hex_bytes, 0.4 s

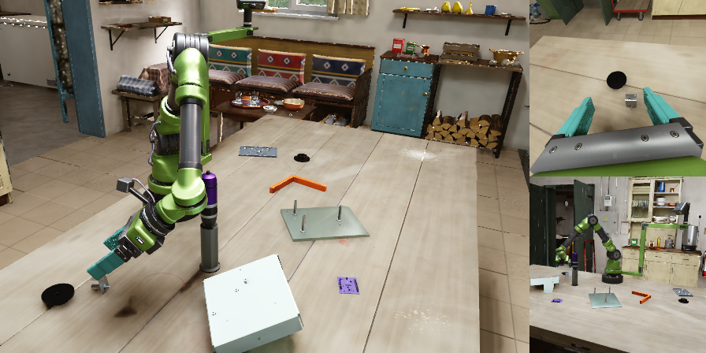R -295 500 702, -77 63 -4, -3 3 100, 87. Camera 1361, 2 41 91, 100 -4 0

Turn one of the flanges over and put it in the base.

753827AEA8098DB7951DF
